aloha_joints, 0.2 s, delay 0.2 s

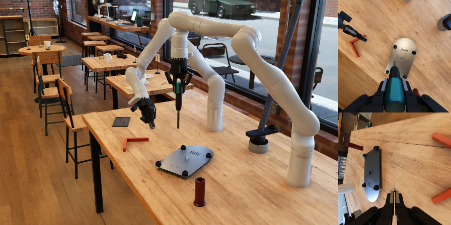R joints -24 42 -1 103 -41 65 71, 474 -304 877, -4 67 -74, 32 -69 -65, 2. L joints 35 40 -37 44 24 102 74, 429 -88 1128, 0 1 -100, -71 70 0, 27. Camera 1146 1254 1576, -42 -84 -35, -90 44 0
[0.618, 0.697, -0.646, 0.761, 0.413, 1.776, 1.298, 0.32, -0.415, 0.730, -0.011, 1.789, -0.723, 1.131, 1.236, 0.02]

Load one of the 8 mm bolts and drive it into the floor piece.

[0.619, 0.697, -0.646, 0.758, 0.413, 1.779, 1.298, 0.20, -0.439, 0.758, -0.161, 1.847, -0.749, 1.078, 1.639, 0.00]
